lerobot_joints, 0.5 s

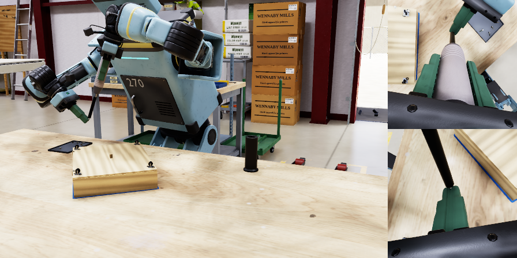R joints 84 27 -57 105 98 -84 128, 410 -7 893, -35 61 -71, 86 50 0, 0. L joints 128 34 -71 130 98 -88 57, 373 54 1049, 18 -29 -94, -67 -73 10, 33. Torso joints 378. Base. Camera 1254 1145 1168, -77 -60 -22, -61 79 -1
{"right_j1.pos": 83.9, "right_j2.pos": 27.4, "right_j3.pos": -56.7, "right_j4.pos": 105.5, "right_j5.pos": 98.4, "right_j6.pos": -83.8, "right_j7.pos": 128.3, "right_grip.pos": 0, "left_j1.pos": 128.2, "left_j2.pos": 33.6, "left_j3.pos": -71.3, "left_j4.pos": 129.5, "left_j5.pos": 98.3, "left_j6.pos": -87.5, "left_j7.pos": 57.0, "left_grip.pos": 30, "t1.pos": 378.1, "forward.pos": 0.0, "left.pos": 0.0, "turn_left.pos": 0.0}

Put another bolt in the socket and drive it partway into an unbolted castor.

{"right_j1.pos": 82.4, "right_j2.pos": 28.2, "right_j3.pos": -57.0, "right_j4.pos": 104.4, "right_j5.pos": 97.8, "right_j6.pos": -83.4, "right_j7.pos": 125.8, "right_grip.pos": 0, "left_j1.pos": 128.1, "left_j2.pos": 33.8, "left_j3.pos": -71.0, "left_j4.pos": 129.5, "left_j5.pos": 98.6, "left_j6.pos": -87.4, "left_j7.pos": 56.9, "left_grip.pos": 1, "t1.pos": 378.1, "forward.pos": 0.0, "left.pos": 0.0, "turn_left.pos": 0.0}
